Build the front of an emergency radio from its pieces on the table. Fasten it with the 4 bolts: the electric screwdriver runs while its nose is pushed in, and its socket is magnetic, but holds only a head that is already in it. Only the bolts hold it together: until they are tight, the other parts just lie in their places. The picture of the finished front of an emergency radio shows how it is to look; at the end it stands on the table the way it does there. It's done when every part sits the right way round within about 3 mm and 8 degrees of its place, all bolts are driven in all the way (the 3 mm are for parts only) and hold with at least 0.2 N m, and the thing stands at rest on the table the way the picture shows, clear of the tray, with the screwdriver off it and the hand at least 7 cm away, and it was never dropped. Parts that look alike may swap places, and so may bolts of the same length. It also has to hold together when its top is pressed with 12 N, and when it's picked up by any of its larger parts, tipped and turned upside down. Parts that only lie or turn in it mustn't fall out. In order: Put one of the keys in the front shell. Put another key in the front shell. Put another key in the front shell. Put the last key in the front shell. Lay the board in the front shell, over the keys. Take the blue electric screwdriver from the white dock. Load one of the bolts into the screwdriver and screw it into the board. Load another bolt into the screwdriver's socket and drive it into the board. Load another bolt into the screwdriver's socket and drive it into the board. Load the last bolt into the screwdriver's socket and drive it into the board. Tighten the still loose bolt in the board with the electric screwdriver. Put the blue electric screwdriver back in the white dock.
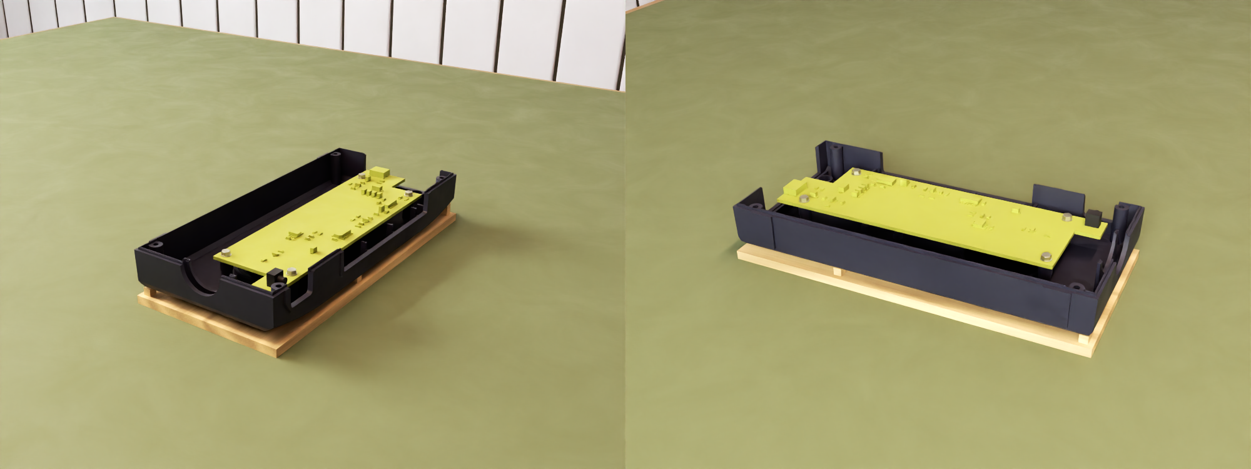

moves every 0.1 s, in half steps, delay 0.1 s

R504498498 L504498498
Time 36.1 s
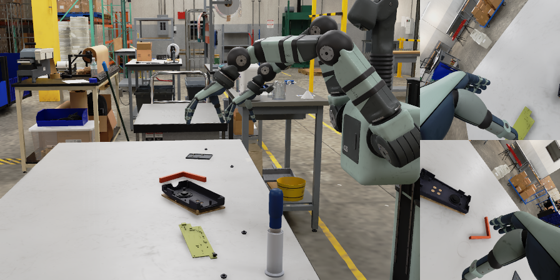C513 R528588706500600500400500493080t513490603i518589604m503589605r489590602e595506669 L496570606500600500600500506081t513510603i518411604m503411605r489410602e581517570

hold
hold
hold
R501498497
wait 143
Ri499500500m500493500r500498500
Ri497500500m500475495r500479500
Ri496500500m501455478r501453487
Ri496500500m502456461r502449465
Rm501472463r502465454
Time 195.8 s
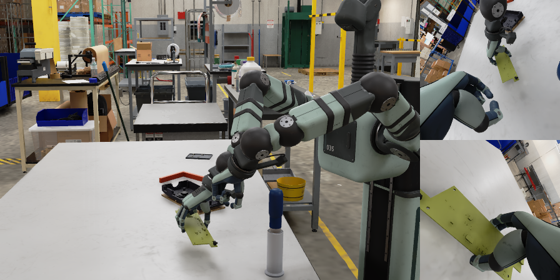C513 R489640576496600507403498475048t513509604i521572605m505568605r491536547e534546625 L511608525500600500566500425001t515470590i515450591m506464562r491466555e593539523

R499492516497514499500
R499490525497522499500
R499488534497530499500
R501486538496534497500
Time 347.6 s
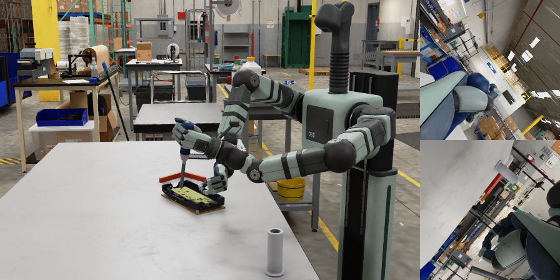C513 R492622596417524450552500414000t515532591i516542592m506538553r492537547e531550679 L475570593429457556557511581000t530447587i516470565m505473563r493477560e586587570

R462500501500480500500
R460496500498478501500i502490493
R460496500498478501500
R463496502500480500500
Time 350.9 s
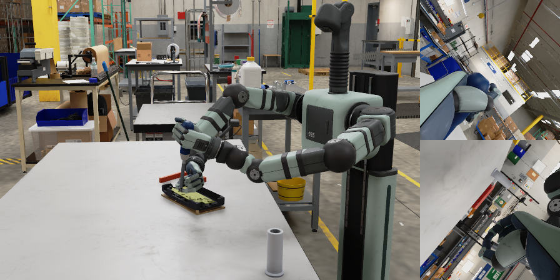C513 R477620596433524430572500431000t515532591i516542592m506538553r492537547e523562684 L475569593429457556557511581000t530447586i516470565m505473563r493477560e586587570

hold
hold
Lr499487479
hold
hold
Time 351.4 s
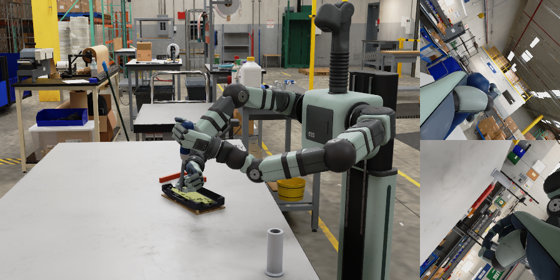C513 R477620596433524430572500431000t515532591i516542592m506538553r492537547e523562684 L475569593429457556557511581000t530447586i516470565m505473563r493477560e586587570

hold
hold
Lr498487479
R503498501
R504498500
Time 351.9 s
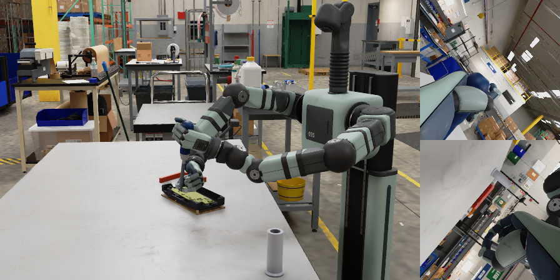C513 R477620596433524430572500431000t515532591i516542592m506538553r492537547e523562684 L475569593429457556557511581000t530447586i516470565m505473563r493477560e586587570

R504498498
R504496498
R506496499
hold
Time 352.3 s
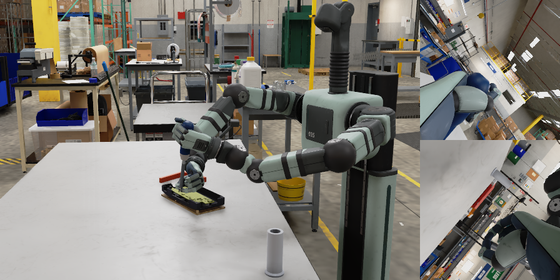C513 R478620595433524430572500431000t515532591i516542592m506538553r492537547e523562684 L475570593429457556557512581000t530447586i516470565m505473563r493477560e586587570

R503498501
R503498501
hold
hold
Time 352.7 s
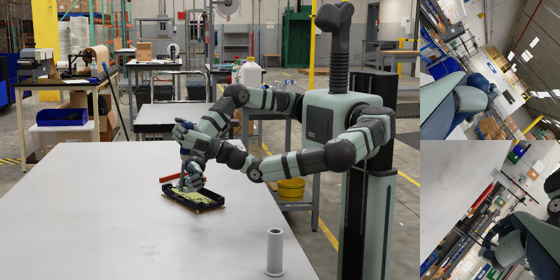C513 R478620595433524430572500431000t515532591i516542592m506538553r492537547e523562683 L475570593429457556557512581000t530447586i516470565m505473563r493477560e586587570

hold
Rt500511494 Lt499490494r499487480
Li501493477
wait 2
R501498502501500502500
R501498502508500507500
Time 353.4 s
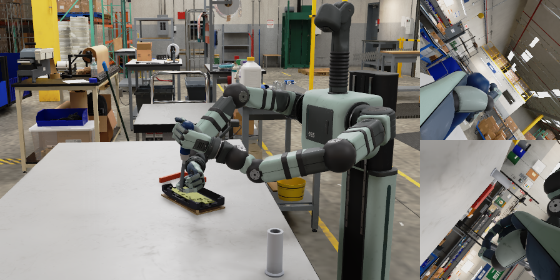C513 R478620595433524430572500431000t515532591i516542592m506538553r492537547e523562683 L475570593429457556557512581000t531447587i517470565m505473563r493477560e586587570

R502498504519500511500
R504496503525500515500
R504496503528500515500
R502496504529500510500 Lt497490493
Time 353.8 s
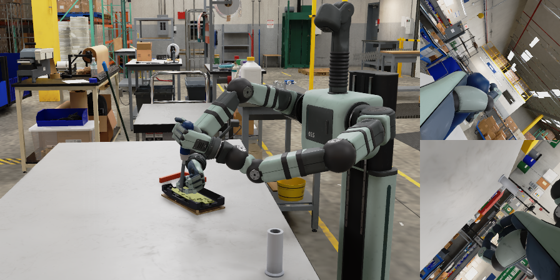C513 R478620595431528433572516432000t515532591i516542592m506538553r492537547e526557681 L475570593429457556557512581000t531447587i517470565m505473563r493477560e586587570

R502496504531500505500 Li500493477
R500496504521500512500e513486494
R499498503508498521500e499496503
R501500502490498516500 Lt498490494
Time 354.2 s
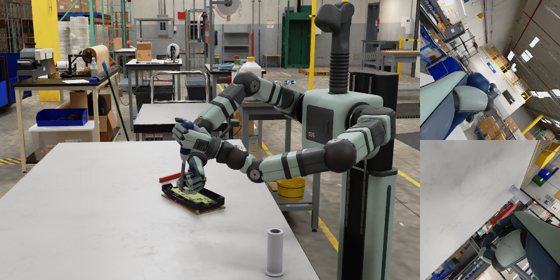C513 R478620595428533439570534437000t515532591i516542592m506538553r492537547e531551678 L475570593429457556557512581000t530447586i516470565m505473563r493477560e586587570

R501498502478498506500 Lr500487479
R502498504483500493500
R501496502494502483500
R503496501500502487500
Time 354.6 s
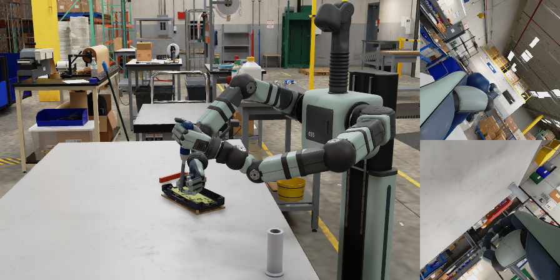C513 R478620595428526435570528434000t515532591i516542592m506538553r492537547e529553680 L475570593429457556557512581000t530447587i516470565m505473563r493477560e586587570

R504496503502500495500t500511493
hold
Lr499487479
hold
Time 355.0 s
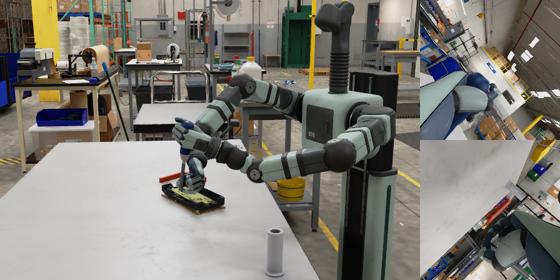C513 R478620595429530436571526434000t515532591i516542592m506538553r492537547e528553681 L475569593429457556557512581000t530447587i516470565m505473563r493477560e586587570

hold
R503498501501490497500
R502498504502478495500
R500496504504474494500 Lr498487480
R498496505504476494500
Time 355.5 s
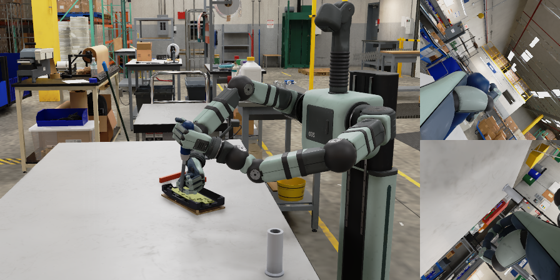C513 R478620595435532431576525440000t515532591i516542592m506538553r492537547e526556682 L475570593429457556557512581000t530447587i516470565m505473563r493477560e587587570

R502498504499496498500
R504498500495520504500
R506496499495534509500
R506496499495536509500
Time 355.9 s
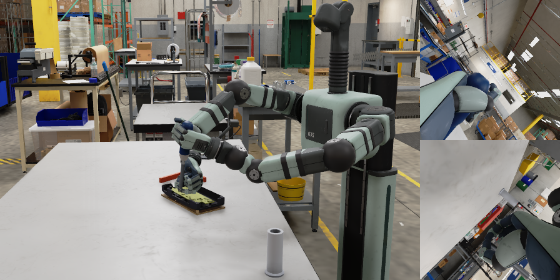C513 R478620595438533429578524442000t514532591i516542592m506538553r492537547e525557682 L474570593429457556557512581000t530447587i516470565m505473563r492477560e586587570

R504498503496524506500
hold
hold
hold
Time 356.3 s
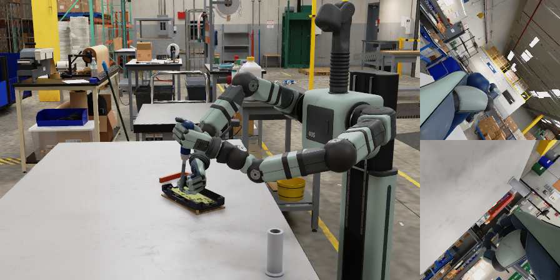C513 R478620595425528440566525429000t514532591i516542592m506538553r492537547e530552679 L475569593429457556557512581000t530447587i516470565m505473563r492477560e586587570

Ri502491494
Lr499487479
R503498501499506503500
R503498501497514504500t501511493e502496499
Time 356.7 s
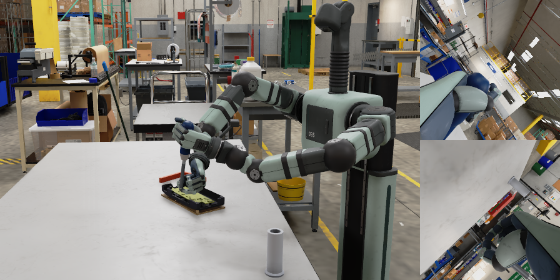C513 R478620595425528440566525429000t514532591i516542592m506538553r492537547e530551679 L475569593429457556557512581000t530447587i516470565m505473563r493477560e586587570

R503498501498518505500e498496505
R503496501498520505500
R504496503497514504500
R503496501498506501500
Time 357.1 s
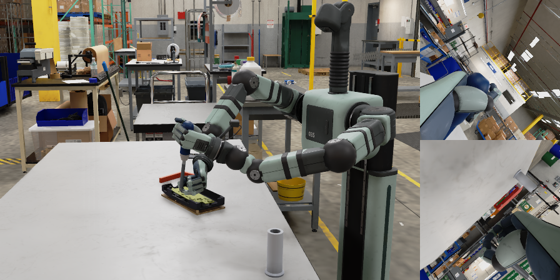C513 R478620595417525450556526421000t514532591i516542592m506538553r492537547e531550679 L475570593429457556557512581000t530447587i516470565m505473563r493477560e586587570

hold
hold
Lr500487480
hold
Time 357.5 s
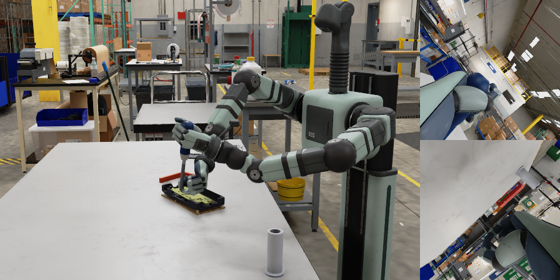C513 R478620595416524452554526420000t514532591i516542592m506538553r492537547e532549679 L475570593429457556557512581000t530447587i516470565m505473563r493477559e587587570

R502496504499506503500e495504503
R504498503497514504500e492504506
R504498503497520504500
R504498503497520504500
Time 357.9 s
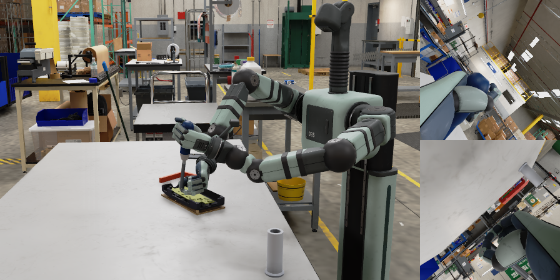C513 R478620595412522457548526416000t515532591i516542592m506538553r492537547e531549679 L475570593429457556557511581000t530447587i516470565m505473563r493477560e587587570

R503496501497514504500 Lr499487480
R503496501499506503500
hold
Lt497490494
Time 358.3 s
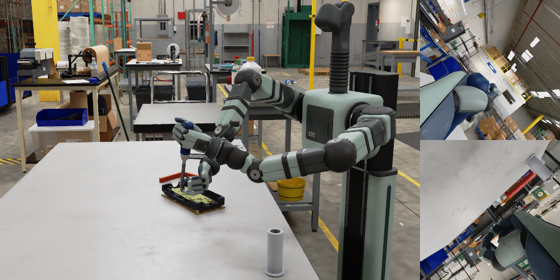C513 R478620595409520464540526412000t515532591i516542592m506538553r492537547e533549678 L475570593429457556557511581000t530447587i516470565m505473563r493477560e587587570

hold
Lr498487479
R502498504498506501500e491510504
R501498502497514504500t502512493i502491494e486516507 Li501493477
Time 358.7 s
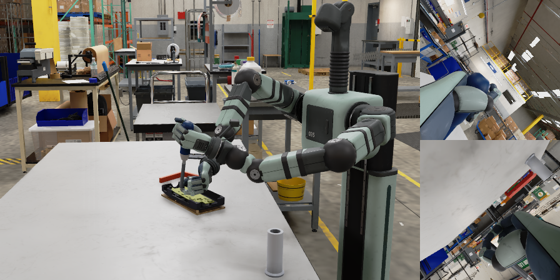C513 R478620595409520465540526412000t515534590i516541591m506538553r492537547e533549678 L475570593429457556557511581000t530447587i516470565m505473563r493477560e586587570

R499500503497520504500
R501498502497520504500
R504500503497514504500
R504498503499508503500
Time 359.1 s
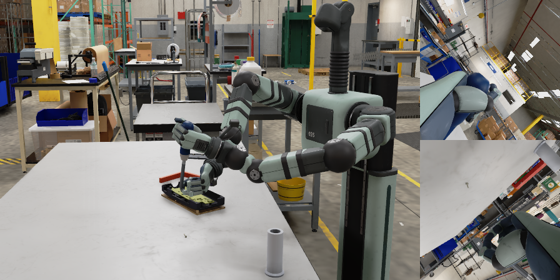C513 R478620595404517477527525407000t515534590i516541591m506538553r492537547e532551678 L475570593429457556557511581000t530447587i517470565m505473563r493477559e586587570

R502498504 Lt498490493r499487480
hold
hold
hold
